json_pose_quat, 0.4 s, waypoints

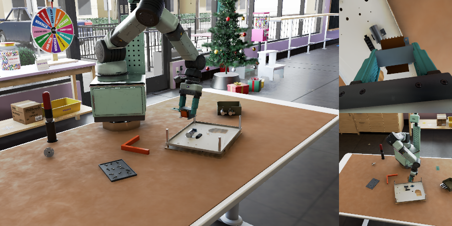R 180 320 119, 25 -19 -95, -71 -70 -4, 61. Camera 1654 178 572, -95 4 -30, 5 100 -2
{"arm": {"position": [0.180, 0.320, 0.119], "rotation": [0.041, 0.910, -0.383, 0.152], "gripper": 0.061}}

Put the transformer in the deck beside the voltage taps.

{"arm": {"position": [0.136, 0.367, 0.093], "rotation": [0.049, 0.947, -0.259, 0.186], "gripper": 0.051}}
